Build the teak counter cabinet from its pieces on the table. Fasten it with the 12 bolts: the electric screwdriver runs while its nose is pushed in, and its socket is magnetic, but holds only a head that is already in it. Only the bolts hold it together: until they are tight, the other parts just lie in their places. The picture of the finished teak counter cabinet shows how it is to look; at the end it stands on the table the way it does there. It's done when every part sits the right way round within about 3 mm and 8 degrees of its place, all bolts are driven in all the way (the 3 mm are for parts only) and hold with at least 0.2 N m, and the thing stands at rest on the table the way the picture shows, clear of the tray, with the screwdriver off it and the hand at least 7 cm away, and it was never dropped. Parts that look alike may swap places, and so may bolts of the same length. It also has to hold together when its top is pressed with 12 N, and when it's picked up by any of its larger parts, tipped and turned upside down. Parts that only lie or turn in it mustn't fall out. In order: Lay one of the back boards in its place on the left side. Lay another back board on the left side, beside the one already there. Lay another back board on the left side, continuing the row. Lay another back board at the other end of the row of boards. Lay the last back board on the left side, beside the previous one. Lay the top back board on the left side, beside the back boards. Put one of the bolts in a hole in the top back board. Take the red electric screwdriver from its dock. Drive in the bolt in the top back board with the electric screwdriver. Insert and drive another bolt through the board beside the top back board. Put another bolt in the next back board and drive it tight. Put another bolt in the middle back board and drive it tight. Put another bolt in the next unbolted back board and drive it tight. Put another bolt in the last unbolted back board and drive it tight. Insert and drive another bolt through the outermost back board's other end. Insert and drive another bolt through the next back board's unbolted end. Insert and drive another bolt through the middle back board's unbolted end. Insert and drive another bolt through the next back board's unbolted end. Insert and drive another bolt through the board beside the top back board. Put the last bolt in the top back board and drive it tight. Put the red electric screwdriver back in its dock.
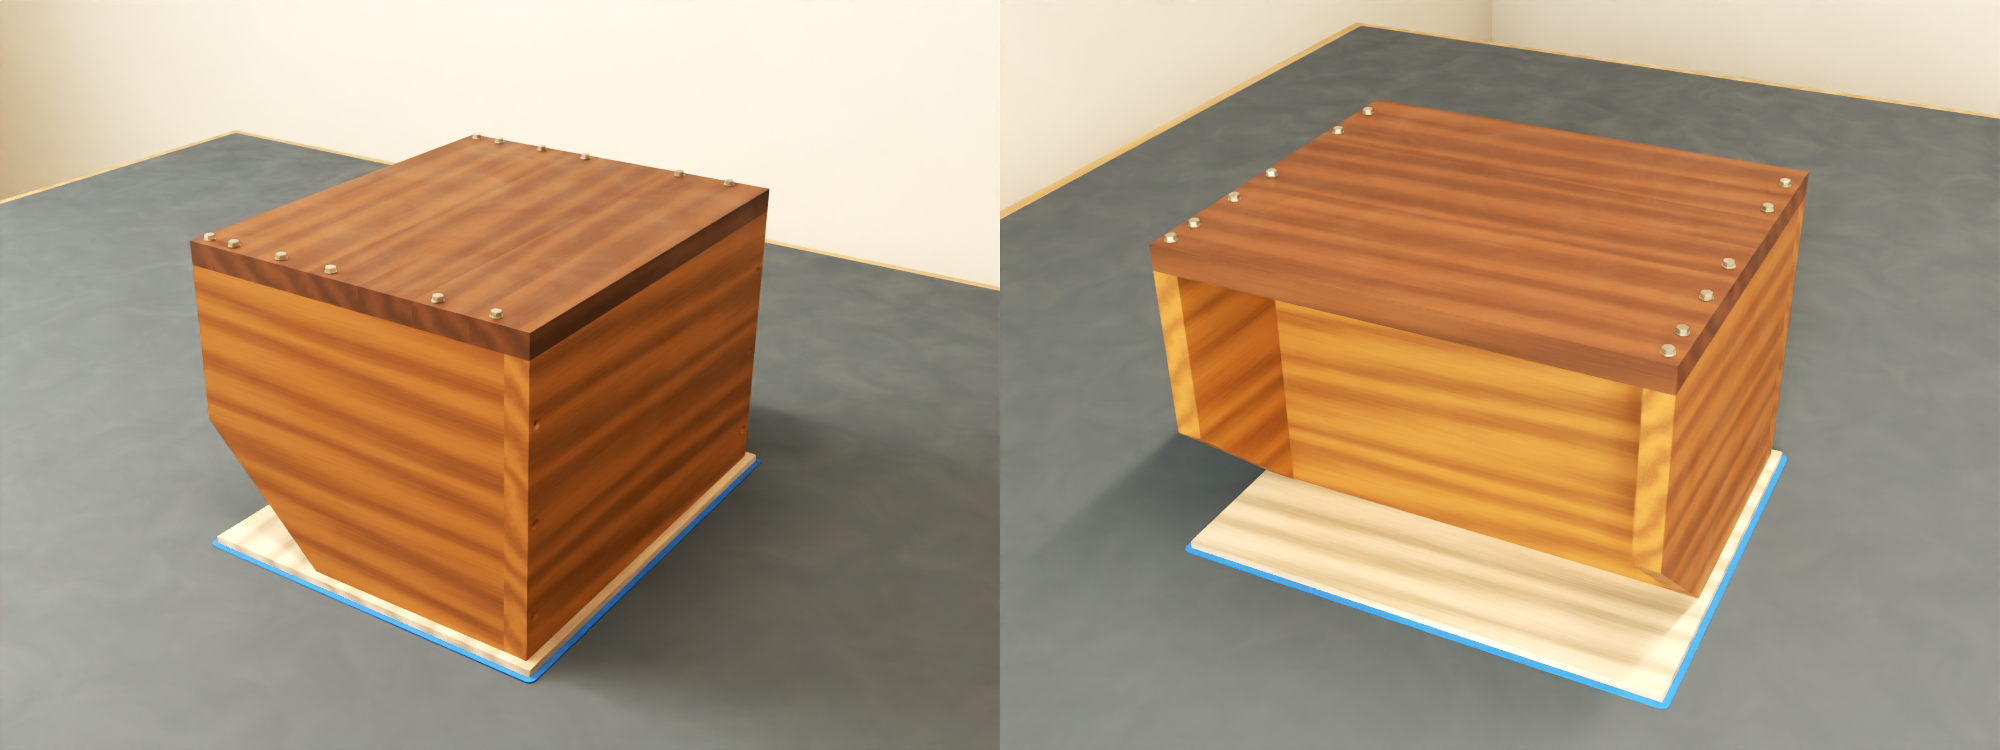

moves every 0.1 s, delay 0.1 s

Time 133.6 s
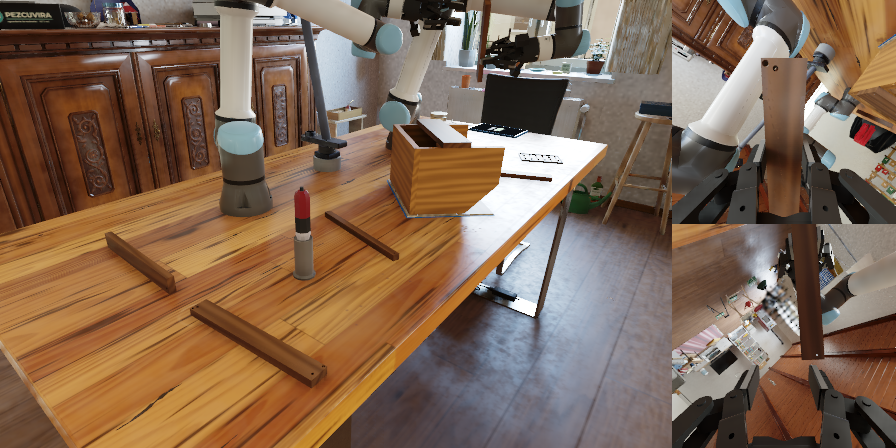C525 R587493593598512487518435574055 L617523621402513514496558419036

R502496506497499495500 L487478473506498512500
R502497502 L492485481504498509500
L496490487503499506500
R501500500500500499500
L500498498
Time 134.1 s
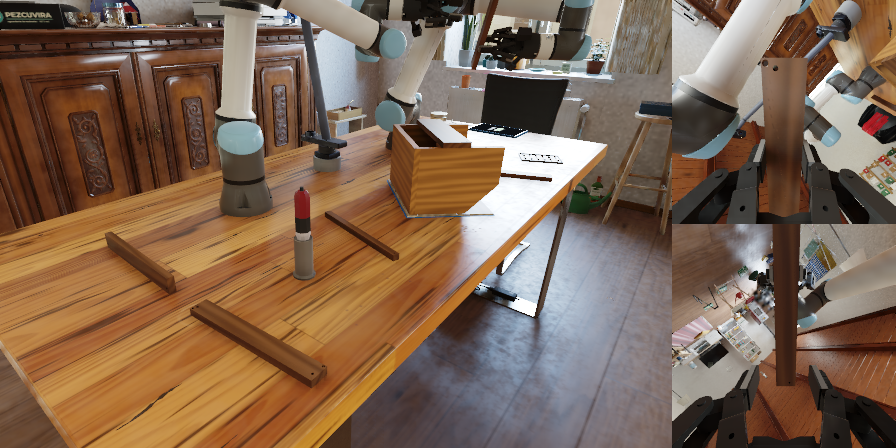C525 R587491595599505488513437576055 L612514611401496513488564424036

hold
L500500500
hold
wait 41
R501500500500500500503
R505501500500500500503
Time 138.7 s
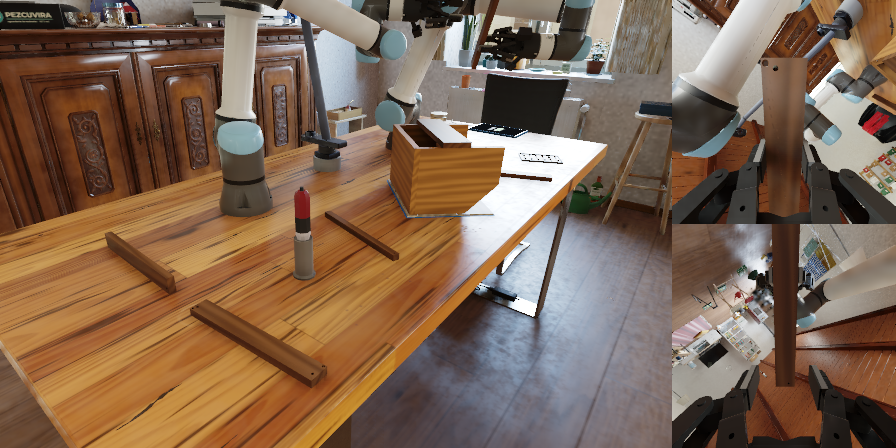C525 R587491595599505488512437576055 L612514611401496512488563424036

R512502500500500500496
R521501499
R527501498500501501500
R527502499
R525503499
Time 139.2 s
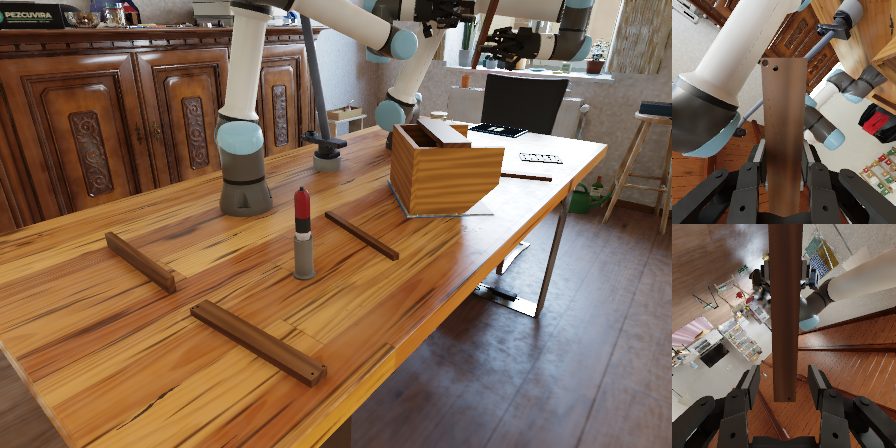C525 R597492595599506487514437576053 L612514611401496512488563424036

R521502499
R515500498
R510501499
R506500500
hold
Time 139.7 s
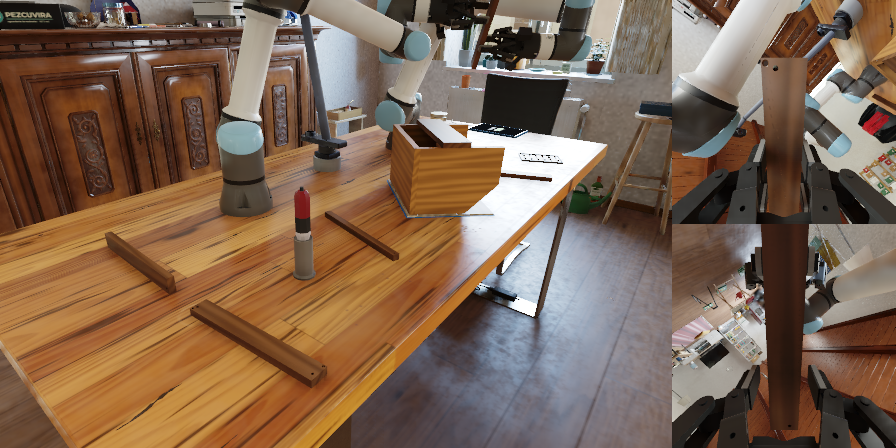C525 R606493594599506487514437576053 L612514611401496512488563424036

hold
R500500500500500500460
R500500500500500500460
R500500500500500500460
R500500500500500500490
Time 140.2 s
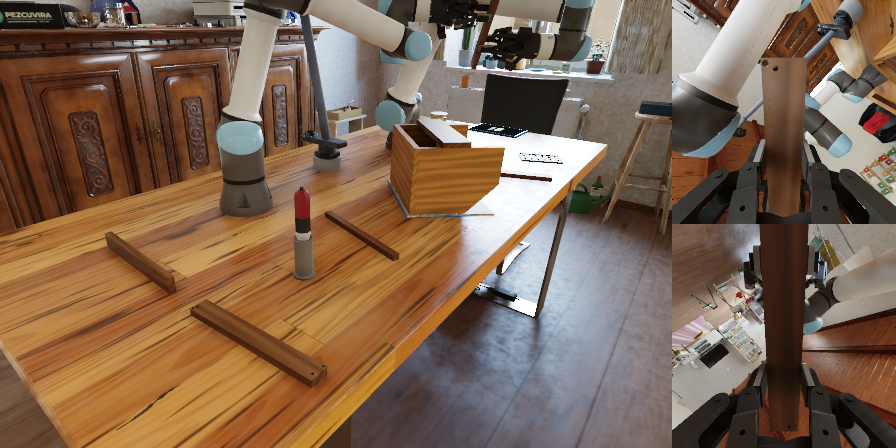C525 R607493594599506487514437576036 L612514611401496513488563424036

R500500500500500500490
R500500500500500500490
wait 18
L500500500500500500519
hold
hold
hold
hold
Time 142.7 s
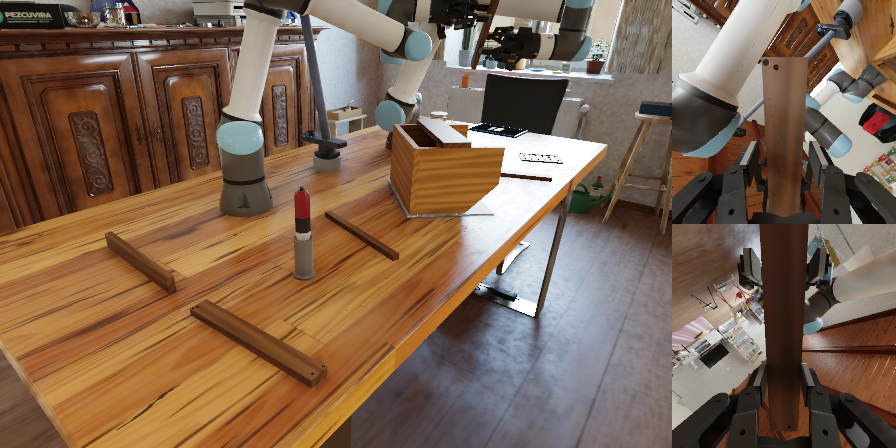C525 R607493594599506487514437576036 L612514611401496512488563424055

L503500499
L507500499
L513501498
L519501497
R500502499501500501500 L523505497499500498500
R499504497502500503500 L524509498497500496500
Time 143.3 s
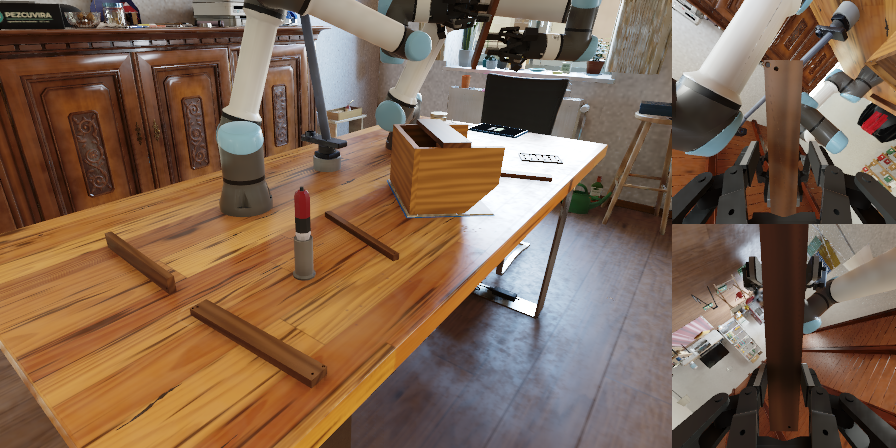C525 R607493594599506487514437576036 L618514610401496512488563424055

R498508493503501506500 L521514499495500494500
R497513489504501509500 L515518500493501491500
R497517486506501512500 L508523500491501488500
R496520484508502515500 L504526500490501486500
R494522483509503516500 L502528501489502485500
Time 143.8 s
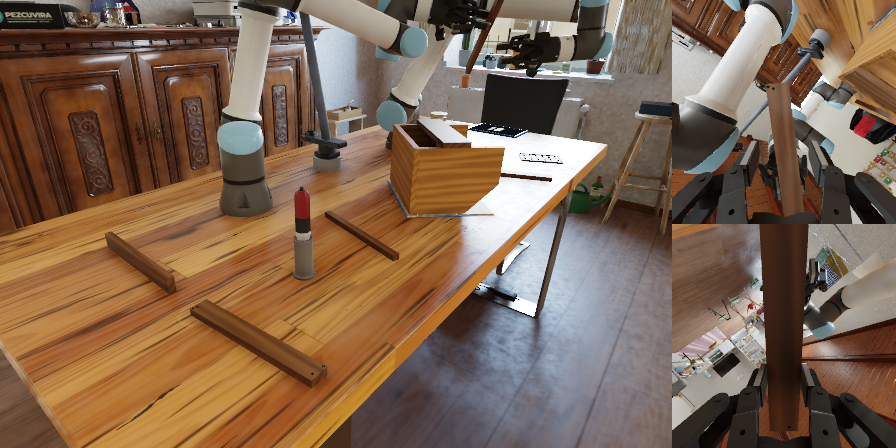C525 R606498590597519486523434572036 L627522609401511513496556417055

R494523481509503517500 L502528501489502484500
R494523482508503517500 L501527501490503483500
R494522482508504517500 L502528501490503483500
R494522482508504517500 L502529501489504483500
R495522482508504517500 L502528501490504483500
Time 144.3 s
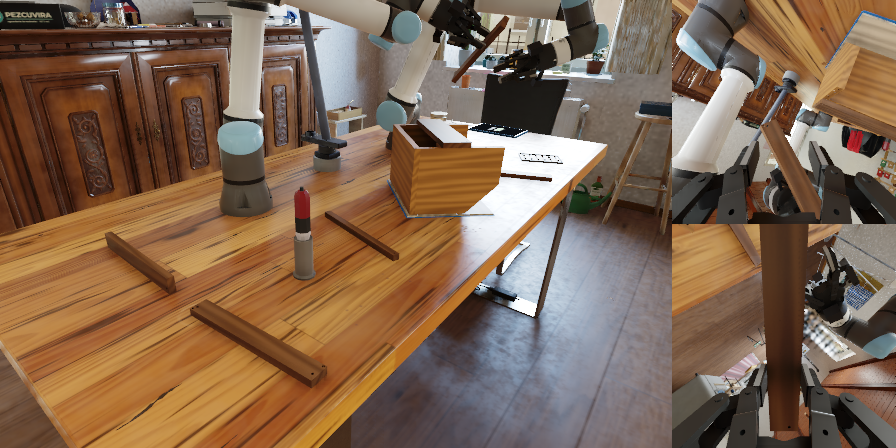C525 R603511580586549486547434559036 L629538609409540512505538408055

R494522482508505517500 L502527500490505483500
R494523483507505517500 L503528501490505483500
R494523482506505517500 L502528501491505483500
R494522481507506517500 L502528500491506483500
R494522481507506517500 L503527500492507483500
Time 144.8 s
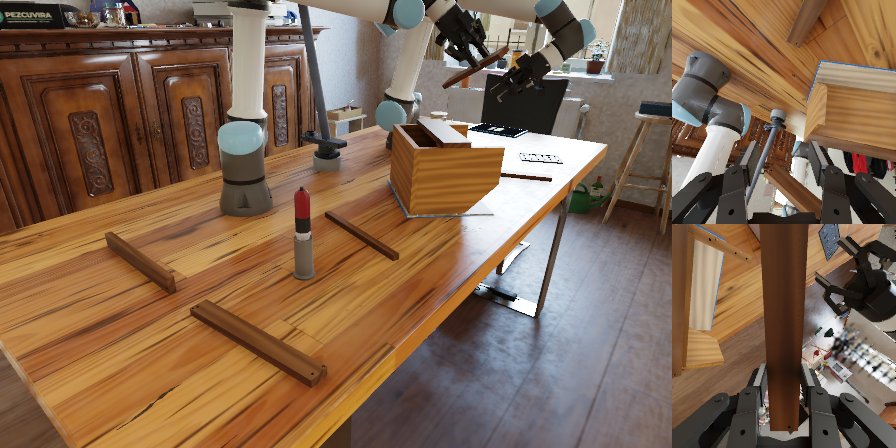C525 R600524570565575488571446545036 L630553610426566510504519402055

R494522482506506517500 L503527501492507483500
R494522483505506518500 L503527501492507483500
R494521482505507518500 L503527501493507482500
R494521482505507517500 L502527500493508482500
R494521481504507517500 L502527500494509482500
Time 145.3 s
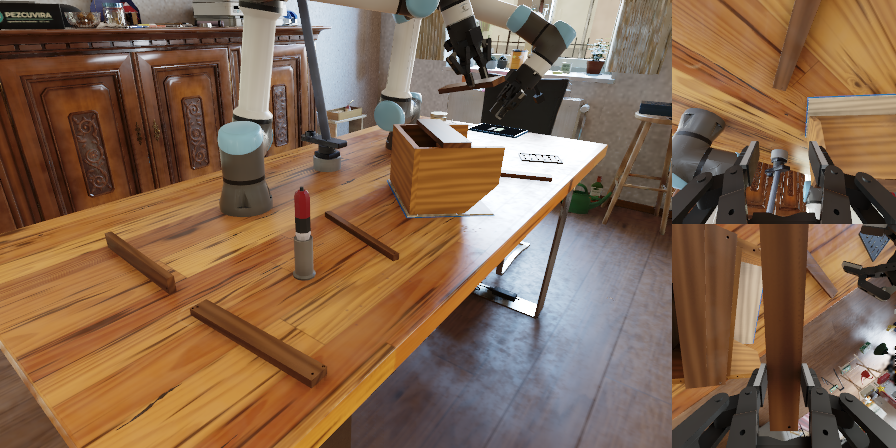C525 R597536561537592491589467531036 L632568610449586507495505400055

R494521482504507517500 L502526500494508483500
R494521482503508517500 L502526500495508483500
R494521482503508517500 L503527500495509483500
R495521483503507517500 L503527501496509483500
R495522485502506516500 L502524501497508484500
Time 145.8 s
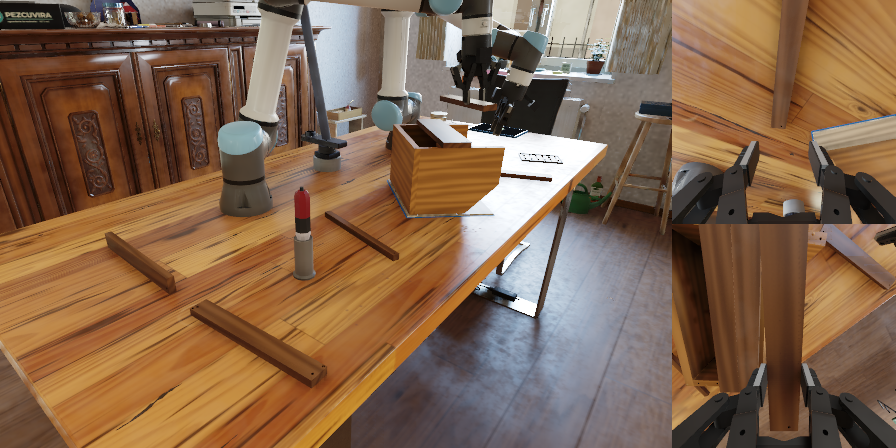C525 R593547551506600495599495516036 L634583610478597503479499402055

R496522487501505513500 L501520500497506487500
R497520490501504509500 L501515501498505490500
R498517493501503506500 L501510501498503493500
R499512497501501504500 L501505500499502496500
R500509499
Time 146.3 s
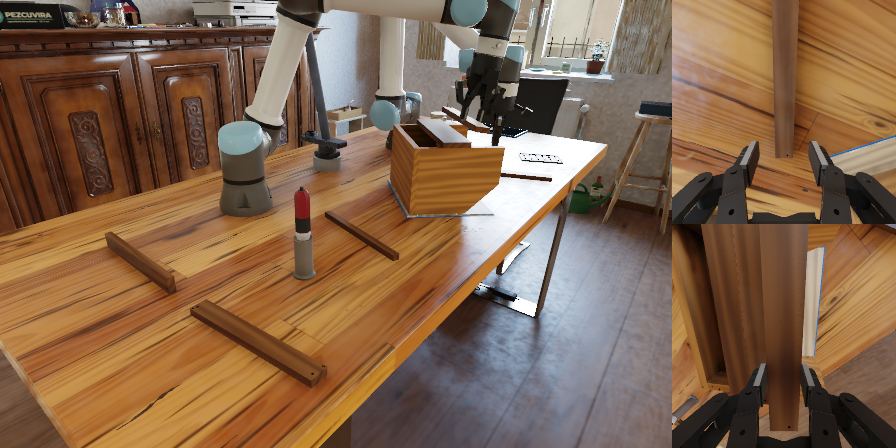C525 R591558544484599498599516507036 L635593610499600500468500405055

R500505500
hold
hold
hold
hold
hold
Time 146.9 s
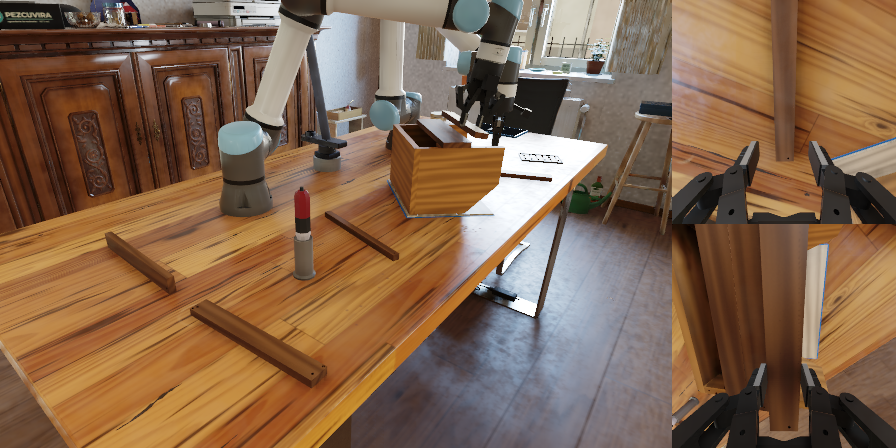C525 R591561544483599499598517507036 L635593610500600500468500405055

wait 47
R500500500
R500502500
R500504500
R500505500
R499505500
R499506500
R499506499
